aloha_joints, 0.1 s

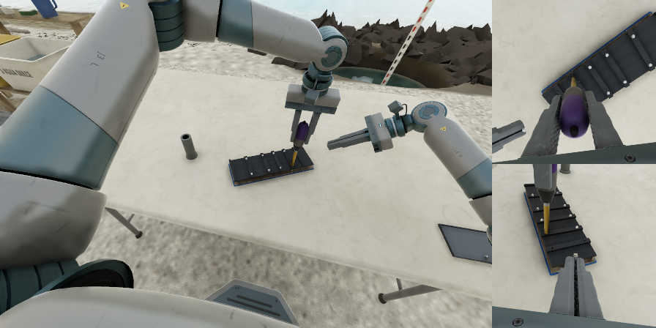R joints 56 40 -48 80 -71 77 -65, 674 -161 860, -2 81 -59, 100 3 1, 2. L joints 109 8 -110 88 109 -74 75, 608 -40 925, 2 0 -100, -1 100 0, 33. Torso joints 616. Base. Head 14 50. Camera 130 17 1337, 62 16 -77, 24 -97 0
[1.909, 0.137, -1.913, 1.533, 1.908, -1.297, 1.306, 0.26, 0.979, 0.699, -0.832, 1.404, -1.241, 1.345, -1.131, 0.01, 0.616, 0.000, 0.000, 0.000, 0.245, 0.873]

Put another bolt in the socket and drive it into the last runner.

[1.907, 0.136, -1.918, 1.538, 1.898, -1.289, 1.312, 0.00, 0.977, 0.681, -0.829, 1.388, -1.234, 1.334, -1.121, 0.00, 0.616, 0.000, 0.000, 0.000, 0.242, 0.874]
